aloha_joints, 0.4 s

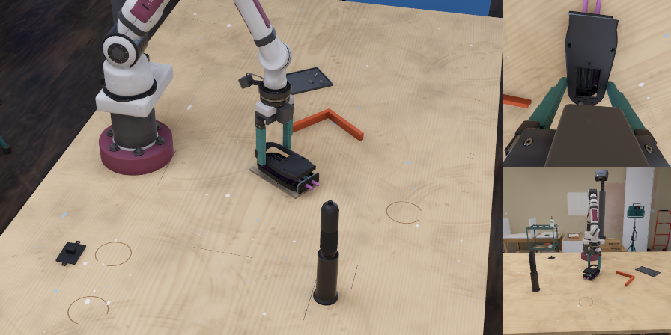R joints -2 29 123 -8 32 24, 329 8 60, 0 0 -100, -51 -86 0, 68. Camera 686 -1460 1160, -21 77 -60, 96 26 -1
[-0.027, 0.510, 2.150, -0.148, 0.557, 0.427, 0.86]

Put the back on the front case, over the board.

[-0.035, 0.547, 2.144, -0.130, 0.519, 0.438, 0.73]
